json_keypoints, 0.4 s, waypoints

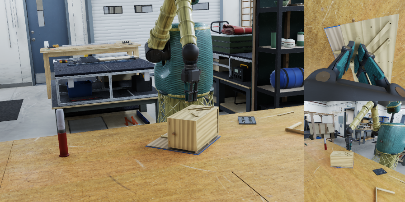R 737 -106 212, 0 -1 -100, 89 46 -1, 12. Base. Camera 2546 -441 626, -97 7 -22, 8 100 -5
{"arm": {"points": [737.6, -105.7, 331.9, 723.1, -113.6, 212.0, 751.2, -99.0, 211.8]}, "base": [0.0, 0.0, 0.000]}

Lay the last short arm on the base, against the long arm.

{"arm": {"points": [734.4, -78.9, 329.0, 724.0, -81.0, 209.1, 743.9, -76.6, 209.0]}}
